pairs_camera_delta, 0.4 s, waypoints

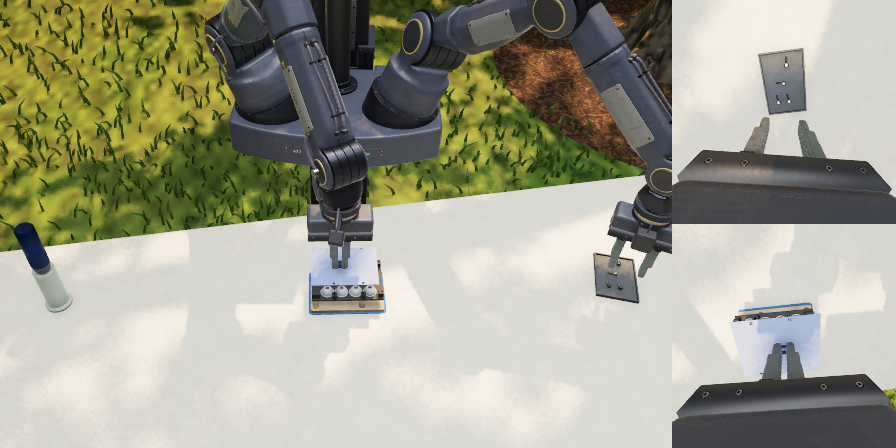R 7 67 1127, 0 72 69, -100 1 -1, 7. L 532 75 1127, 0 72 69, 90 30 -32, 41. Base. Camera 920, 0 -72 -69

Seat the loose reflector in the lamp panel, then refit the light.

R: position x=+1 y=+1 z=+1 rotation rx=+0.2 ry=-0.5 rz=+0.5 grip=-7 | L: position x=+0 y=+0 z=+0 | base forward=+0 left=+0 turn_left=+0.0
